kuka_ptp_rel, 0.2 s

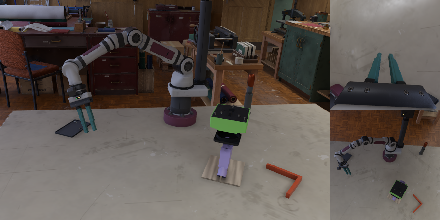R joints 67 55 62 3 85 90, 295 -417 116, 35 27 -90, -14 -93 -33, 22. Camera 1390 -289 674, -91 14 -40, 14 99 3

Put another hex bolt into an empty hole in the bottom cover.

PTP_REL {A1 3.14, A2 0.13, A3 1.69, A4 -1.87, A5 -4.35, A6 6.71}
GRIP(25.1)
